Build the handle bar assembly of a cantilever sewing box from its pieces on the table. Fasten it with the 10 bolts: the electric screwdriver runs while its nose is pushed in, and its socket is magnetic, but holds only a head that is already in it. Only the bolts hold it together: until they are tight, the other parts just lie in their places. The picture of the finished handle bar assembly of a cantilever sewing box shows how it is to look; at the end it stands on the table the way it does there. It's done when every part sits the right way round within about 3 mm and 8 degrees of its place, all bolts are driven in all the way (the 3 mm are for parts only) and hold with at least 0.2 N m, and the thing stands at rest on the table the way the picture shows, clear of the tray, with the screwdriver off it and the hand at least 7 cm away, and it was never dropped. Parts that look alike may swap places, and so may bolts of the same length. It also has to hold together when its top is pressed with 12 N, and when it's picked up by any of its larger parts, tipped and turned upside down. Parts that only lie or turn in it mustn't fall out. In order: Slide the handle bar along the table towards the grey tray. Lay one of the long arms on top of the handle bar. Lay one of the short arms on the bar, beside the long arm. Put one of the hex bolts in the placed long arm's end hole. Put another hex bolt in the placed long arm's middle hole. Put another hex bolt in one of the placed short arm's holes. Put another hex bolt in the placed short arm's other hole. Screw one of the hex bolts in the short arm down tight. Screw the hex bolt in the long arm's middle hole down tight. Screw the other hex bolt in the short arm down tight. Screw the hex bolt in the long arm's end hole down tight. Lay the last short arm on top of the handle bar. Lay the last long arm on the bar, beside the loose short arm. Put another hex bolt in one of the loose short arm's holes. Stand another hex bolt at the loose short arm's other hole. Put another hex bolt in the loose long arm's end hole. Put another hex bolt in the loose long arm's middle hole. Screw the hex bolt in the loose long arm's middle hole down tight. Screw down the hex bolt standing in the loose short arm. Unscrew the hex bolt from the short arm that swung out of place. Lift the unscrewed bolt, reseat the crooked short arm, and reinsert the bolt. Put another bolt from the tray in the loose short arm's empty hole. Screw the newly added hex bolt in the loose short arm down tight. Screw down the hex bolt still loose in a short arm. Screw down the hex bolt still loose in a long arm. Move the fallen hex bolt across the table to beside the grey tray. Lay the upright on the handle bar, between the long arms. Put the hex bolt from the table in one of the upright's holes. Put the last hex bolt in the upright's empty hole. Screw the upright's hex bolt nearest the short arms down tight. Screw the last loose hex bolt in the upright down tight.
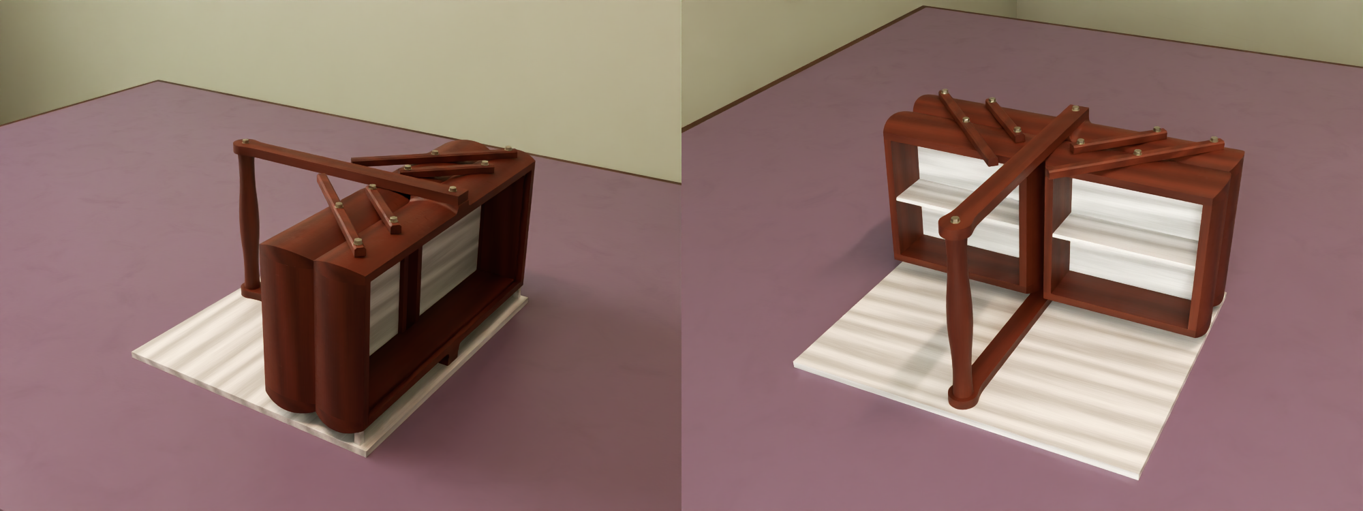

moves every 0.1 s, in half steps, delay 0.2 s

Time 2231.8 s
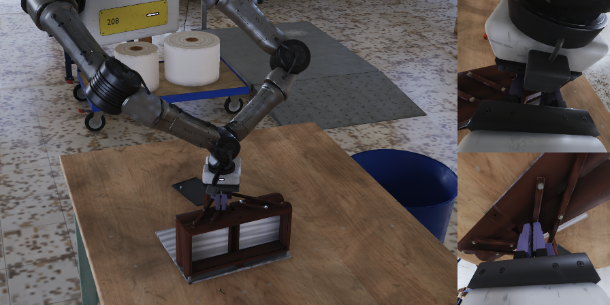C527 R502749656496600501401496514004e440655633 L504741659489537408401499512032e553677752

R485542508501538498500 L505498504500536500500e514482505
R485542508501538498500 L505498504499536502500e516476490
R485542508502538501500 L504498501499536502500
R485542508502536501500 L504500501500534500500
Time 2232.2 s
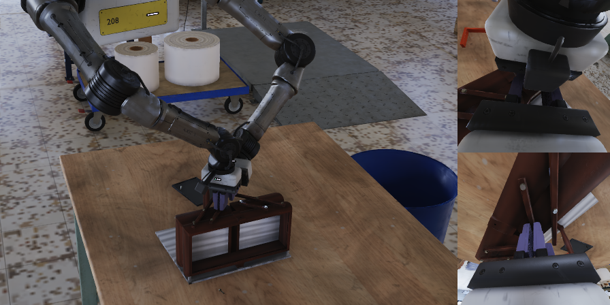C527 R503749656497600502408496540005e440655633 L505741659464537414408500538032e556673751

R485542508500536500500 L503500500500536500500
R485542508500536500500 L504498498502536501500
R485542505502524501500 L503498500502524501500
hold
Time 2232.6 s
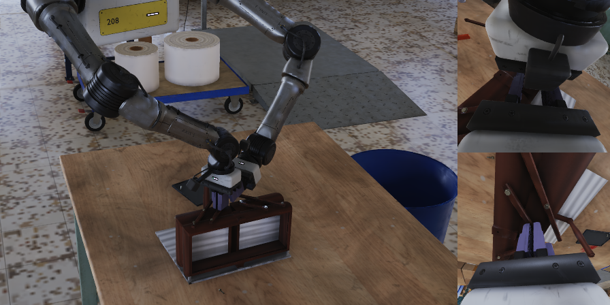C527 R503749657498600504422496562005e438657633 L506741659443537426421499561032e559661737

hold
hold
hold
L502498501500500500522
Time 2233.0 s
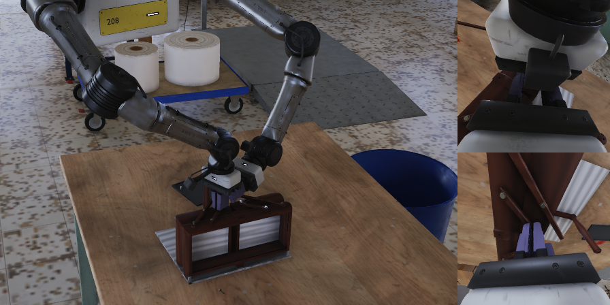C527 R503749657498600504423496563005e438657633 L506741659442537427421499562032e558659734

hold
hold
hold
hold
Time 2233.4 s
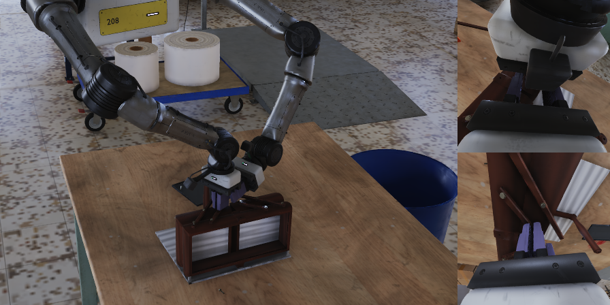C527 R503749657498600504423496563005e438657633 L507740658443537427421500562045e559659734

hold
hold
hold
R486540507 L496500507
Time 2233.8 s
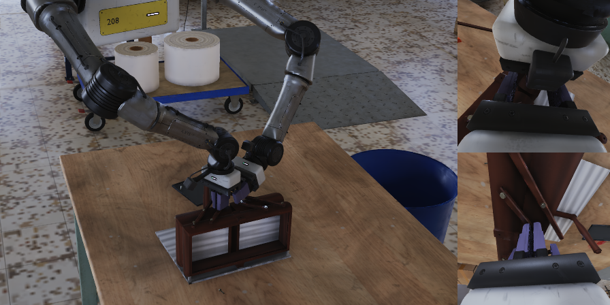C527 R503749657498600504422497563005e438657633 L507740658442537427421500562054e559659734

R488536505 L502496513
R490530505 L513492522
R493524505 L522486533
R495518506 L525480538e524484542
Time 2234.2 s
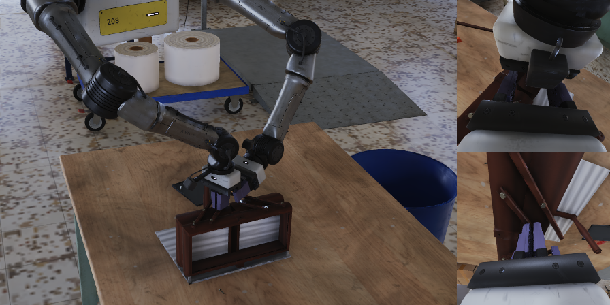C527 R503749657498600504422497563005e438657633 L508739661442537427421499562054e560657736

R497512503 L529478539
R500508503499500502514e509498505 L528480538
R502502501499500502507 L525482530
R503498503 L521486524
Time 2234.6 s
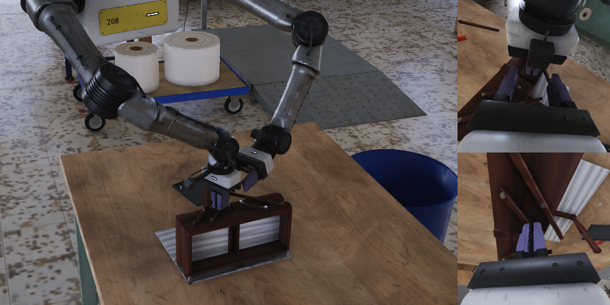C527 R503749657498600504423496563005e438656633 L515735668442537427421499562054e565653745

R503494503 L514490518
L508494509
R500498497
hold
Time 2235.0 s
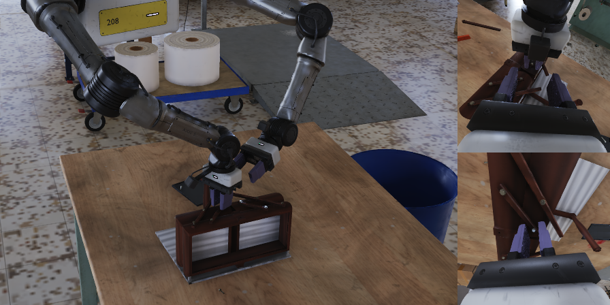C527 R503748657498600503422496563012e439656633 L518732672442537427421499562054e568649748

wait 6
L500500500
hold
hold
hold
hold
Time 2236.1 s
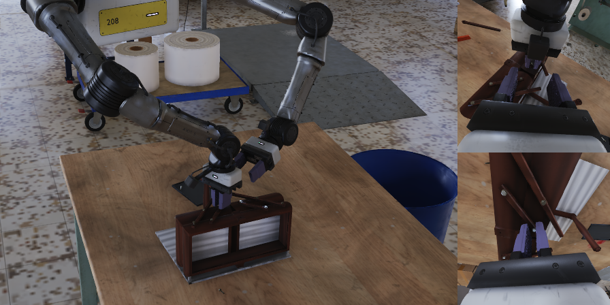C527 R503748657497600503422496563012e439656633 L518732672442537427421499562054e568649748

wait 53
R500490500 L499496510500494500500
R498478499500498500506 L496490520500484500500
R494478492500484500500 L491486532500476500500
R487486481500464500500 L488484538500472500500
R481492473500454500500 L490482542499470502500e485546614
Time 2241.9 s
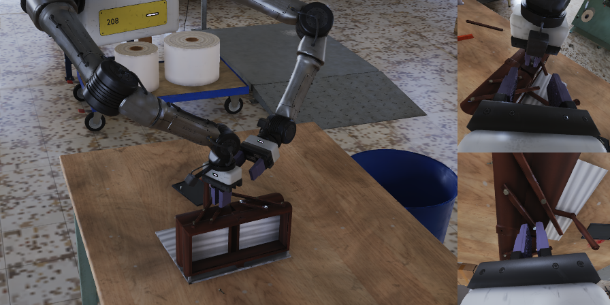C527 R503744656498600503419496559012e438653631 L517730676450537421415499553054e568653759

R480494472500450500500 L488482540499470502500e479538599
R481496473500450500500 L484484534500472500500
R478500473500450500500 L479488524500472500500e483526546
R477500475500450500500 L479488521498472499500
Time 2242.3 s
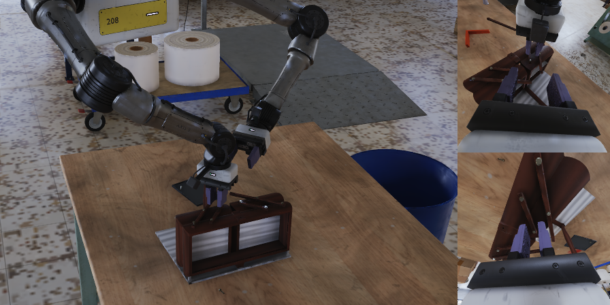C527 R498743650497600502404496526018e435650628 L514726685469537413406499533054e565661780

R477500472500448500500e485486484 L476490521498470499500
R472502462500432500500 L456488520500456500500
R466502454500416500500 L432488520500440500500
R462504456499420502500 L416492511500438500500
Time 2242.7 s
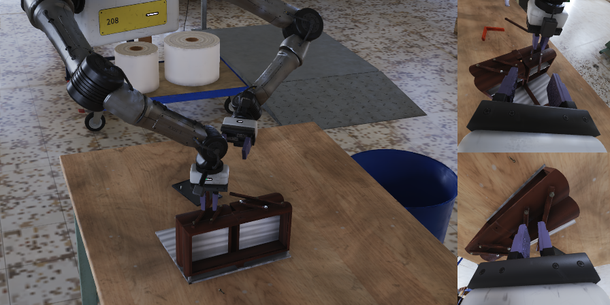C527 R493743643497600500401497483018e430648624 L507724689492536407400499508054e562667782

R469502465500434500500e481486486 L416496495500442500500
R483500477500454500500 L426498472500458500500
R489500482500472500500 L433498452499476502500
R497500492500486500500 L439498436499488502500e437550426
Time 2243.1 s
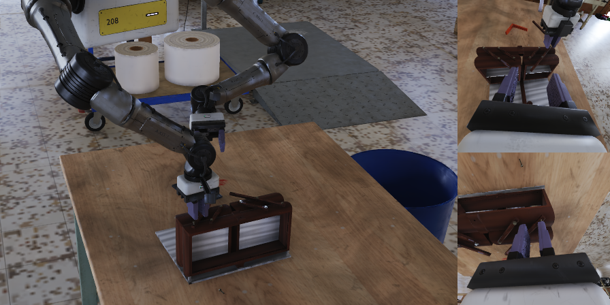C527 R486744634497600498421496438018e426645621 L490723689529537412405499468054e545688772

R500500497 L443498431
L452496439500498500500
L463498454
L474500469
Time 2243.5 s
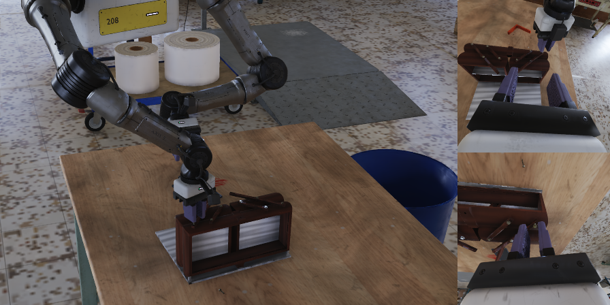C527 R486744633497600498425496434018e425645620 L478723676534537414407499463054e533697758

L486500480
L495500490500500500500
hold
hold
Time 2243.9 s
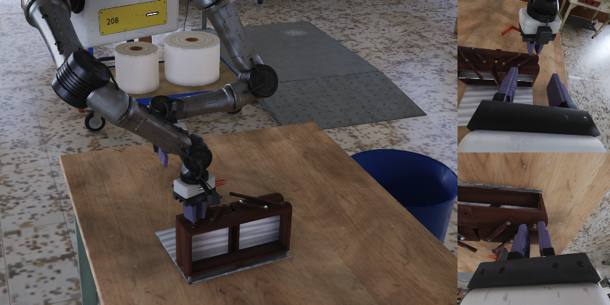C527 R486744633497600498425496434018e425645620 L474723670534537414407499463054e529698753

hold
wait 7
R500500500500496500503
R498502499500468500500
R498504499500434500500
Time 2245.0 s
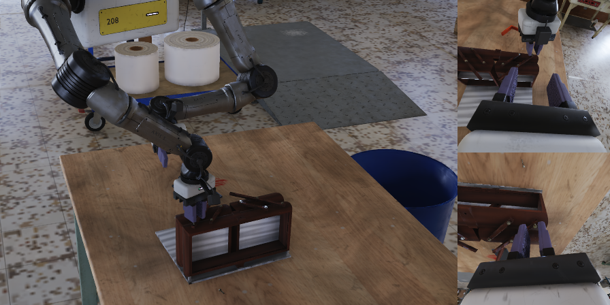C527 R486744633497600498428496431018e425645620 L474723670534537414407499463054e529698753

R499506502500418500495
R499508502500416500500e510494504
R500508500500414500500
R501506498500418500490
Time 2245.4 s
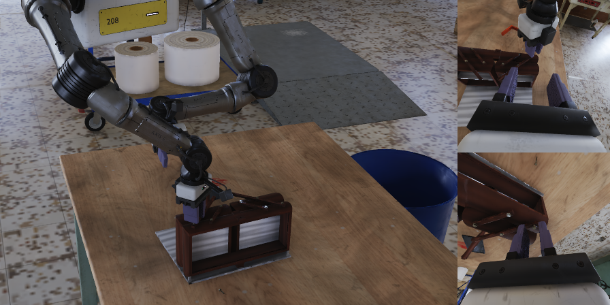C527 R486745632499600496480496402017e426645621 L474723670534537414407499463054e529698753

R498508499500446500496
R500510500
R500510500
R500506500
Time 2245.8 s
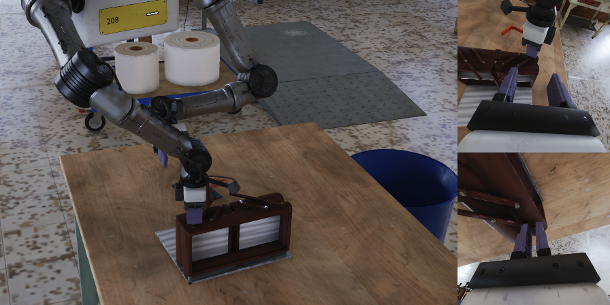C527 R486747631500600496512496401012e427645621 L474723670534537414407499463054e529698753

hold
R500502500
hold
R500500500500500500488
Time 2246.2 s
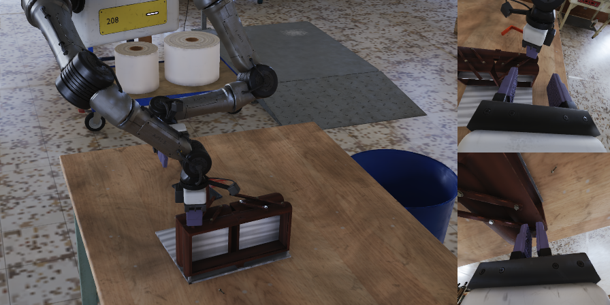C527 R486748631500600496512496401012e427646622 L474723670534537414407499463054e529698753

hold
hold
hold
hold
hold
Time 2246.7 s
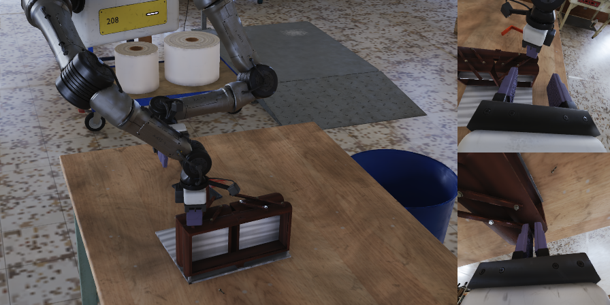C527 R486748631500600496512496401006e427646622 L474723670534537414407499463054e529698753

hold
hold
hold
hold
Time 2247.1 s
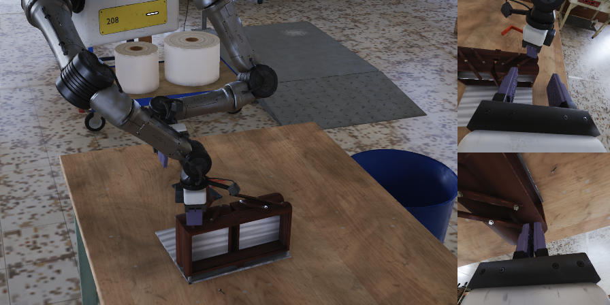C527 R486748631500600496512496401006e427646622 L474723670534537414407499463054e529698753

hold
hold
hold
R500500500500526500500
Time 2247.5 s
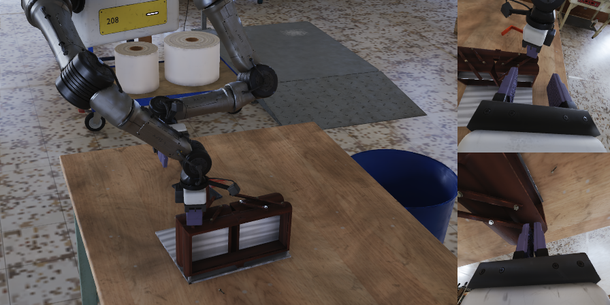C527 R486748631500600496512496401006e427646622 L474723670534537414407499463054e529698753

R500500500500574500500e500502500
R500500500500608500500
R498500499500618500500
R500500500500618500500e493508499
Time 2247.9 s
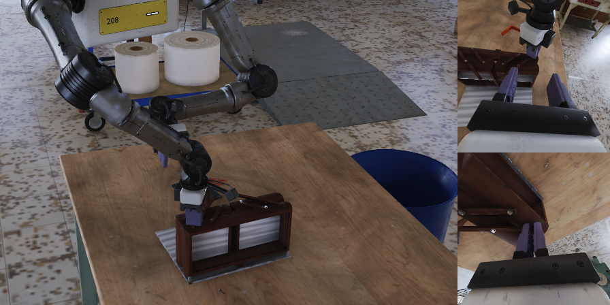C527 R486748632498600496465496406006e426647622 L474723670534537414407499463054e529698753

R500500500500618500500
R500500500500620500500e493508499
R500500503500620500500
R500500503500620500500e492510501 L500500500
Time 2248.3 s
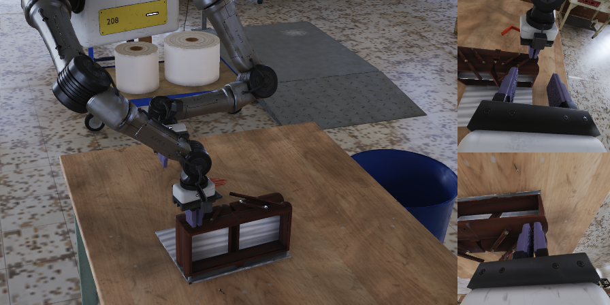C527 R485748633496600499405496468006e424649621 L473723670534537414407499463054e529698753

R500500503501620498500
R502500501501620498500e490512499
R502500501503618500500
R502500501501618498500
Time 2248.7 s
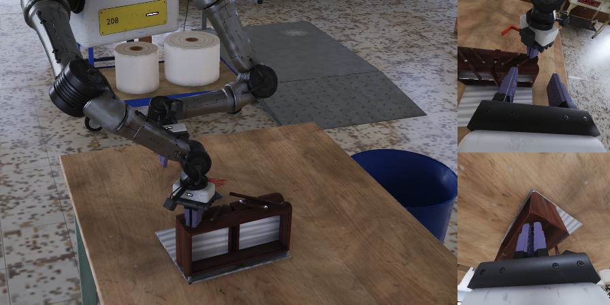C527 R486748635497600502423496564006e422651621 L473723670534537414407499463054e529698753

R503500503501620498500e489514501
R504500501501620498500
R504500501500620497500
R503500500500618497500e487514502
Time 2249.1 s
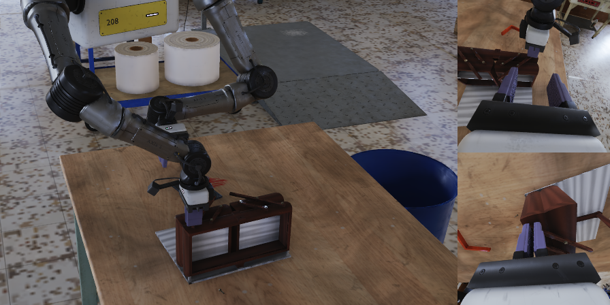C527 R488748635500600504501496600006e420655622 L473723670534537414407499463054e529699753

R503500500500620497500
R503500500500620497500
R503500500500620497500e488518505
R501500498501620498500
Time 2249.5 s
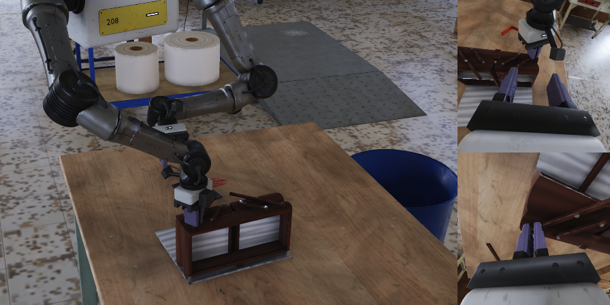C527 R489748634503600502572496570006e417659622 L473723670534537414407499463054e529698753

R501500498500618500500
R501500498500620500500e489520506
R501500498500620500500
R501500498500618500500
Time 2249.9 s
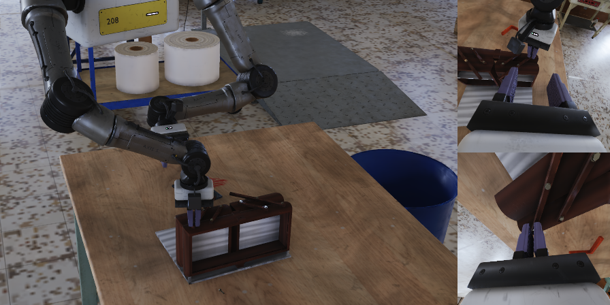C527 R488748632504600499599496487006e415663624 L473723670534537414407499463054e529698753

R501500498498618499500e488520508
R498500499498566499514
R498500499500472500504
R498500499500404500500
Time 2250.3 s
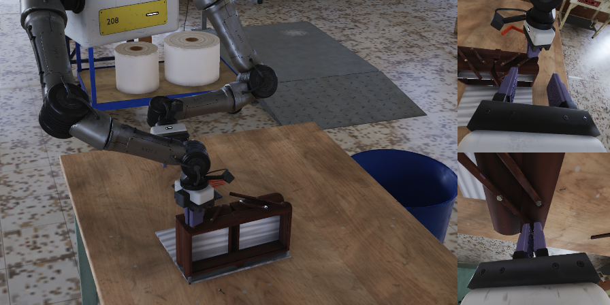C527 R487748631503600496565495424006e413667625 L473723670534537414407499463054e529698753

R500500500500384500500e514476491
R502500501500382500500
R502498501500380500500
R499500502500380500500e515478492
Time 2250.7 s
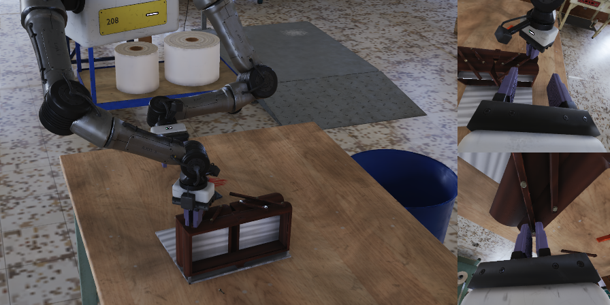C527 R489748632505600499600495503010e415663624 L474723670534537414407499463054e529698753

R500500500500382500500
R501500498500382500500
R500500500500382500500e514480496
R500500500500382500500
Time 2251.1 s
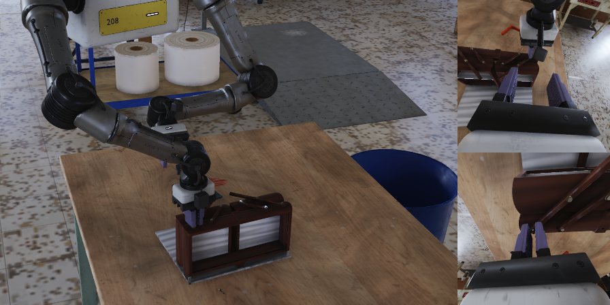C527 R489748634504600503560495580010e417658622 L474723670534537414407499463054e529698753

R501498498500382500500
R500500500499382502500e514482496
R500500500500380500500
R500500500500380500500
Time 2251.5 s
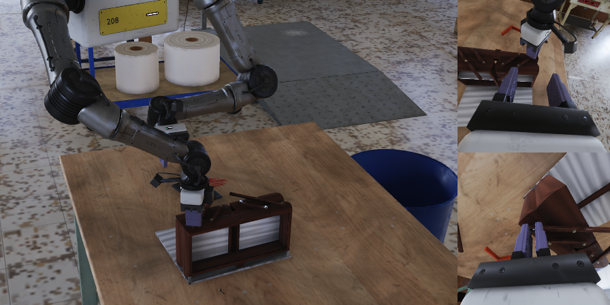C527 R488748635500600504476496597010e420654622 L473723670534537414407499463054e529698753

R498500499500382500500e511482499
R500500500500382500500
R501500498500382500500
R499500502500382500500e511488499
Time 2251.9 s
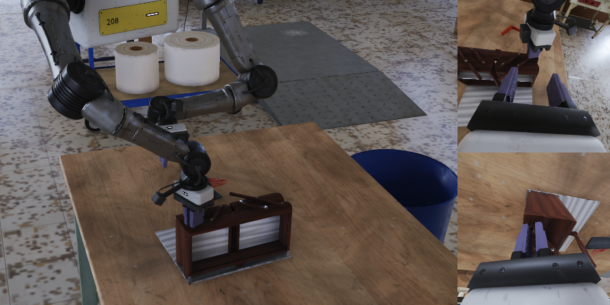C527 R486748634497600503409496542010e422651621 L474723670534537414407499463054e529698753

R499500502500380500500
R500500500500380500500
R500500500500382500500e510488501
R500500500500382500500
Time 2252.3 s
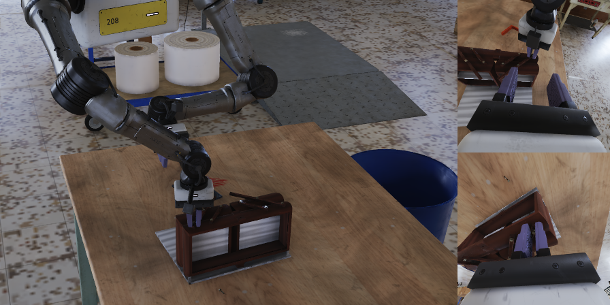C527 R485748633496600500406496466010e424649621 L473723670534537414407499463054e529698753

R501500498500382500500e510488501
R500500500500382500490
R500498500500380500500
R500500500500408500500e507492501
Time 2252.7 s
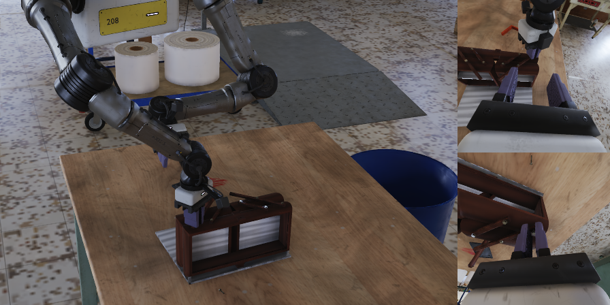C527 R486748632498600496467496406010e426647621 L473723670534537414407499463054e529698753

R500500500500456500500
R500500500500488500500
hold
hold
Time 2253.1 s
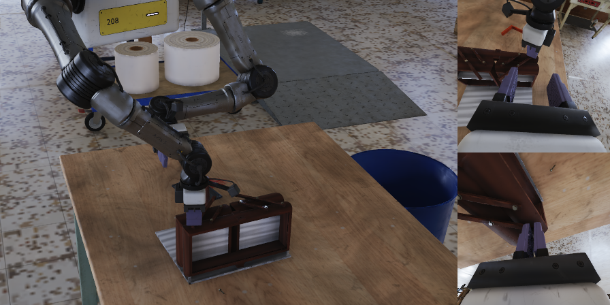C527 R486748631500600496509496401006e427645622 L473723670534537414407499463054e529698753

hold
hold
hold
hold
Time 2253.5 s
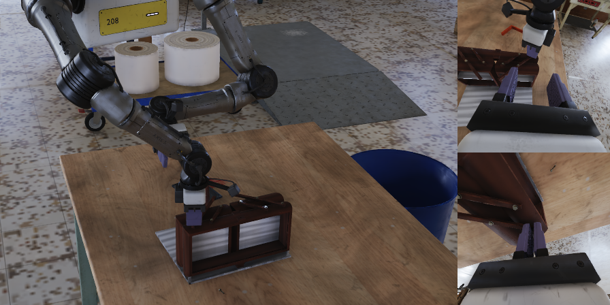C527 R486748631500600496509496400006e427646622 L473723670534537414407499463054e529698753

hold
hold
R500500500500520500500
R500500500500564500500
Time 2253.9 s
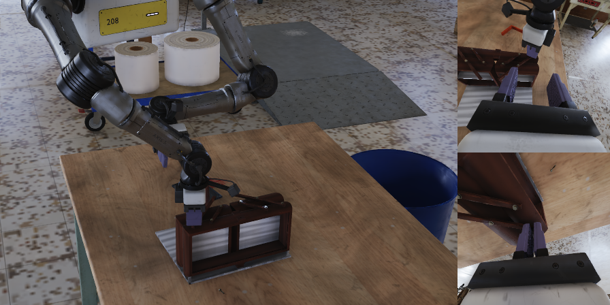C527 R486748631500600496509496400006e427646622 L473723670534537414407499463054e529698753

R500500500500602500500e494506500
R500502500500618500500
R502502501500620500500
R500502500500618500500e493508499
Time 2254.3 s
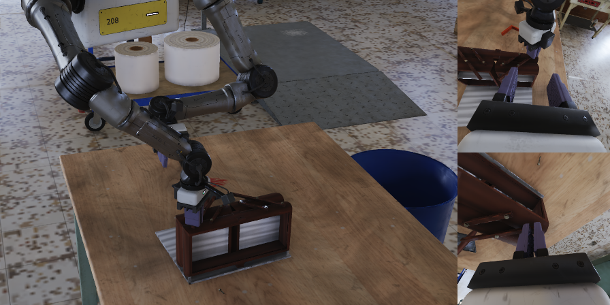C527 R485748632497600497437496422006e426647622 L473723670534537414407499463054e529698753

R500500500500618500500
R500500500500620500500
R500500500500620500500e492510501
R500500500500620500500
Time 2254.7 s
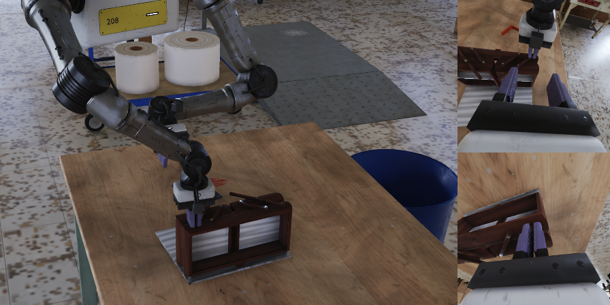C527 R485748634496600501401496489006e424650621 L473723670534537414407499463054e529698753

R502500501500620500500 L500500500
R500500500500620500500e490512499
R502500501500618500500
R502500501500618500500
